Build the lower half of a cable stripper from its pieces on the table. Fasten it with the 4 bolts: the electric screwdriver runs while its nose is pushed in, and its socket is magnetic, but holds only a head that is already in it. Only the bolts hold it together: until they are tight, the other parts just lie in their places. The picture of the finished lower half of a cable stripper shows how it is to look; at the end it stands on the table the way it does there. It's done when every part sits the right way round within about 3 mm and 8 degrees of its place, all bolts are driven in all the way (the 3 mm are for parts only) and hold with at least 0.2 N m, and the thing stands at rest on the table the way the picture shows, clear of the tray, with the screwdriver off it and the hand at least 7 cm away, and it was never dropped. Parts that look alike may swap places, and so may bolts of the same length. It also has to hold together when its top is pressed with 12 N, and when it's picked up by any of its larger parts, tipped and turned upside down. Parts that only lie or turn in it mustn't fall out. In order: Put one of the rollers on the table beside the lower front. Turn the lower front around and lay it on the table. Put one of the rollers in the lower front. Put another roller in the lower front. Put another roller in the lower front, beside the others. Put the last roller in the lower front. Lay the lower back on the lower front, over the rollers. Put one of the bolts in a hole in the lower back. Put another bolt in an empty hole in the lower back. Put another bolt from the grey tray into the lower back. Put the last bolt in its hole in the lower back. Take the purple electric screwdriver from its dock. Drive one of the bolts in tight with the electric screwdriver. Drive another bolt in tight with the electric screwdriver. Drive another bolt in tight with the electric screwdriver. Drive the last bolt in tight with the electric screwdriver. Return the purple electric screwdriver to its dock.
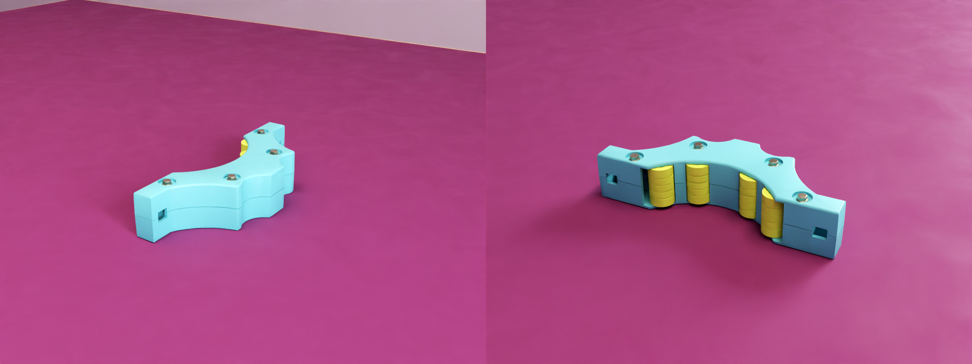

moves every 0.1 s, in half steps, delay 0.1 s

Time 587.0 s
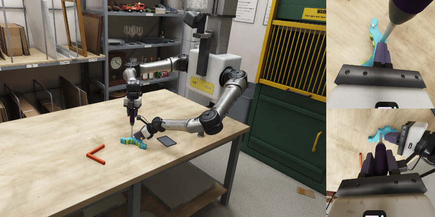C522 R462652604497600499599503485029e455608683 L471687600426562524528496596000e570631547

hold
R506516503
hold
L508522501
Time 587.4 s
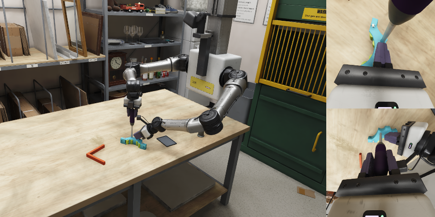C522 R462652604497600499599503485029e455608683 L471687600426562524528496596000e570631547

R503516504
hold
hold
hold
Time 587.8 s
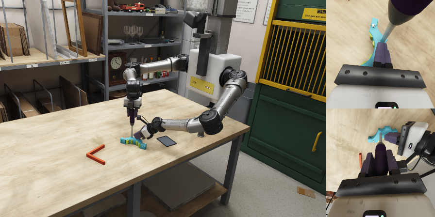C522 R462653604497600499599503485029e456608683 L471687600426562524528496596000e570631547

R503516504
hold
hold
R505516505
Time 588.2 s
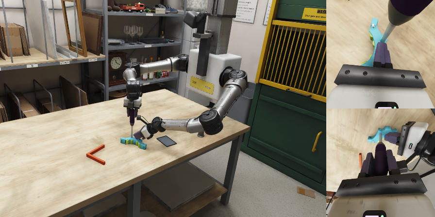C522 R462653604497600499599503485029e455608683 L471687600426562524528496596000e570631547

hold
hold
R503516504
hold
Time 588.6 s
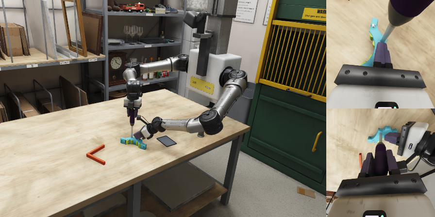C522 R462653604497600499599503485029e455608683 L471687600426562524528496596000e570631547

R503516504
hold
hold
hold
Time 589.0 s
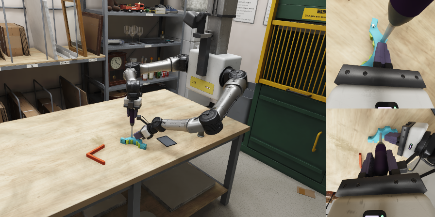C522 R462653604497600499599503485029e455608683 L471687600426562524528496596000e570631547

hold
hold
hold
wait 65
R503510504
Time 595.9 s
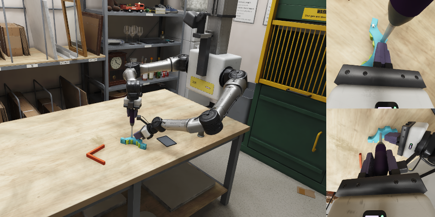C522 R462653604497600499599503485029e455608683 L471687600426562524528496596000e570631547

R503500504
R501486504
R499474504502506500500
R494460499502518500500
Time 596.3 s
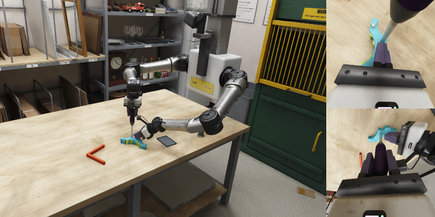C522 R462651604497600499599503485029e455607683 L471687600426562524528496596000e570631547

R489458493500530500500
R479472489500546500500
R473486487500560500500
R472496484500568500500
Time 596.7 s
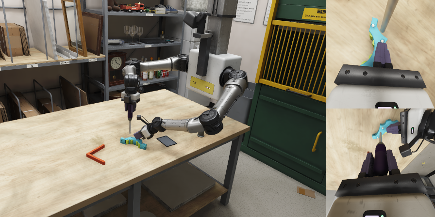C522 R459644603497600501591503458029e455603682 L471687600426562524528496596000e570631547

R472504482500566500500
R479512487500552500500
R487516492500536500500
R494516497500518500500
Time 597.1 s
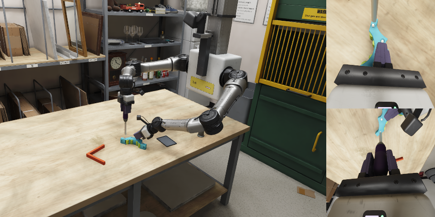C522 R455645600497600502564503423029e457604678 L471687600426562524528496596000e570631547

R500516498500506500500
R502510500
hold
hold
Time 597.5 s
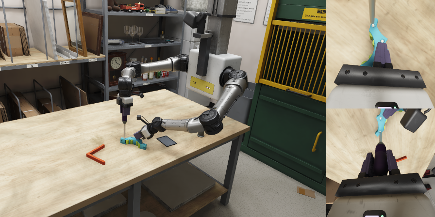C522 R454647600497600502560504420029e457605678 L471687600426562524528496596000e570631547

hold
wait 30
R504500502
R505502505
hold
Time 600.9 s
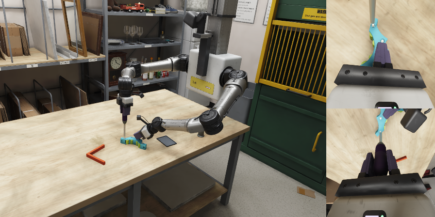C522 R455647600497600502560504420029e457605678 L471687600426562524528496596000e570631547

R503502504
R501502504
R499502504
R500502502
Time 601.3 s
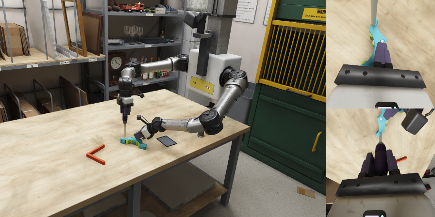C522 R455648601497600502560504420029e457606678 L471687600426562524528496596000e570631547

R500502498
R502502496
R506502499
R508502501
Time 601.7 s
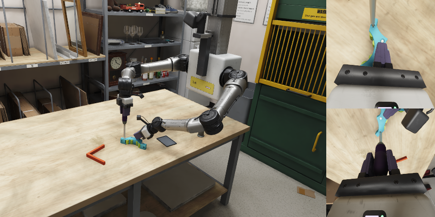C522 R454648600497600502560504420029e457606678 L471687600426562524528496596000e570631547

R507502505
R505502507
R499502506
R498502504
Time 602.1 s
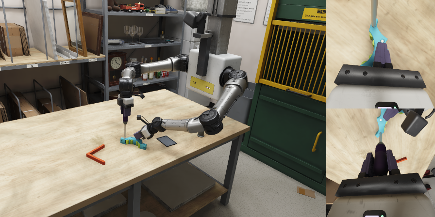C522 R455649601497600502560504420029e457606678 L471687600426562524528496596000e570631547

R498502500
R500502498
R504502499
hold
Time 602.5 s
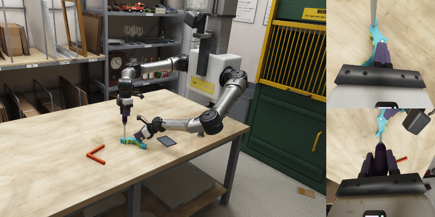C522 R454649600497600502560504420029e457606678 L471687600426562524528496596000e570631547

R506502501
R504502502
hold
hold
R502502502
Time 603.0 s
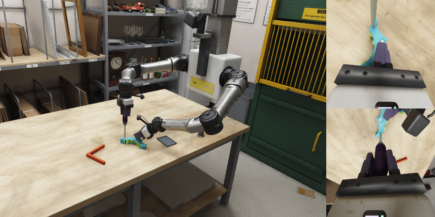C522 R455650600497600502560504420029e457606678 L471687600426562524528496596000e570631547

hold
hold
hold
hold
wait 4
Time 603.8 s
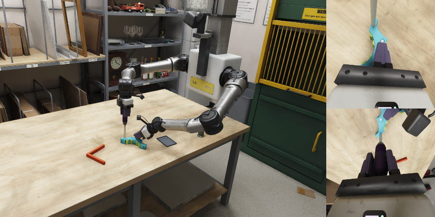C522 R455650601497600502560503420029e457607678 L471687600426562524528496596000e570631547

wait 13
R502504502
R502508502
R502512502
R502514502
hold
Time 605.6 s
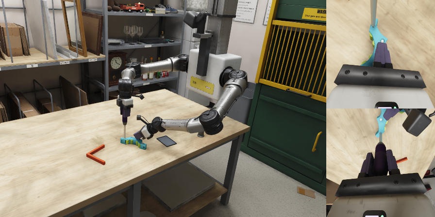C522 R455650600498600502560503420029e457607678 L471687600426562524528496596000e570631547

R503512504
R504514502
hold
R504512502
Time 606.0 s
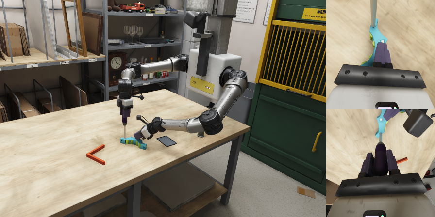C522 R455651600498600502560503420029e457607678 L471687600426562524528496596000e570631547

R504514502
hold
R504514502
hold
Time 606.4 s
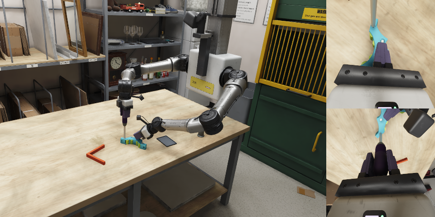C522 R454651600498600502560503420029e457607678 L471687600426562524528496596000e570631547

R504514502
R504516502
hold
hold
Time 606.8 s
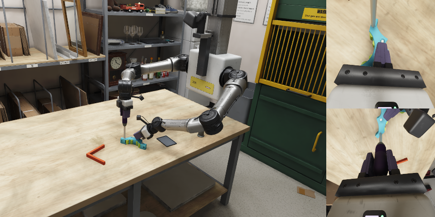C522 R454652600498600503560503420029e457608678 L471687600426562524528496596000e570631547

hold
R503516504
hold
R504516502
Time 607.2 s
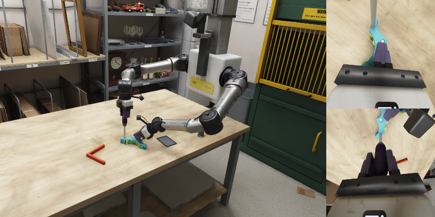C522 R454652600498600503560503420029e457608678 L471687600426562524528496596000e570631547

hold
hold
R503516504
hold
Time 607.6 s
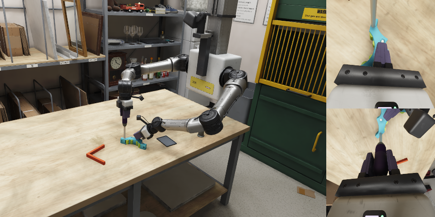C522 R454652600498600503560503420029e457608678 L471687600426562524528496596000e570631547

R504516502
hold
R506516503
hold
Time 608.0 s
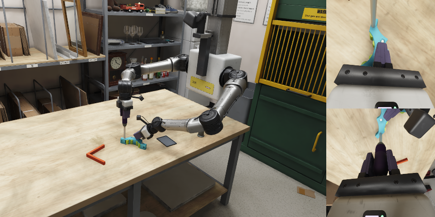C522 R454652600498600503560503420029e457608678 L471687600426562524528496596000e570631547

R503516504
hold
R504516502
hold
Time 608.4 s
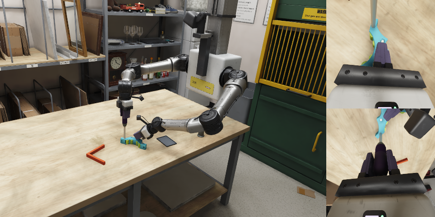C522 R454652600498600502560503420029e457608678 L471687600426562524528496596000e570631547

R504518502
hold
hold
R505516505
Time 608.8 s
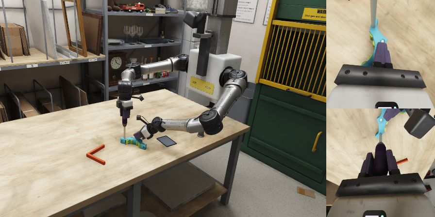C522 R454652600498600503560503420029e457608678 L471687600426562524528496596000e570631547

hold
R504516502
R504516502
hold
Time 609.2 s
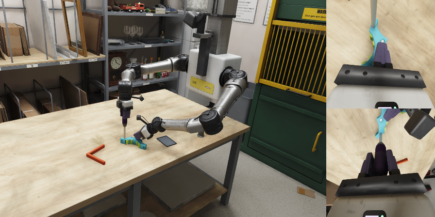C522 R454653600498600503560503420029e457608678 L471687600426562524528496596000e570631547

hold
R504518502
hold
hold
